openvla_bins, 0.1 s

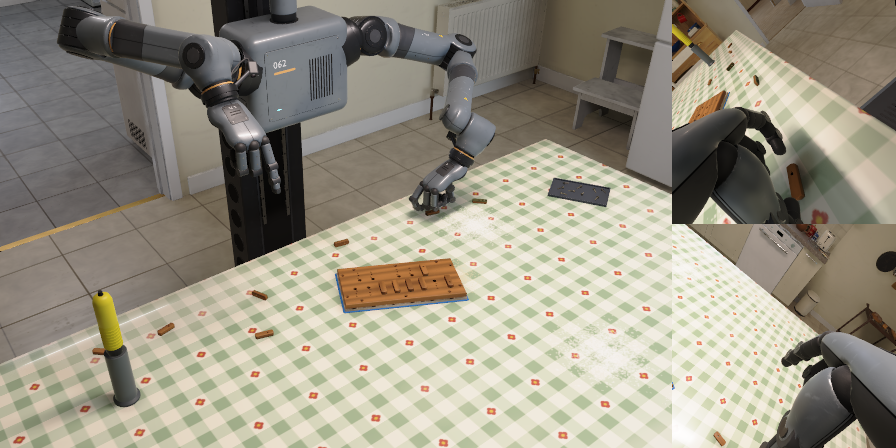R -148 -87 1242, 2 84 55, 58 43 -69, 71, tips 17 -13 122, 29 105 124, 6 44 75, -13 40 67. L 246 -38 1757, 1 84 54, 86 -29 42, 29, tips 17 -15 108, 27 -78 109, 6 -44 74, -13 -40 67. Base. Camera 950, -2 -84 -55

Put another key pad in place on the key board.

128 128 128 128 128 128 188 128 128 128 128 128 128 128 128 128 128 128 128 128 130 129 128 128 128 78 128 128 128 128 128 128 128 128 128 128 128 128 128 128 128
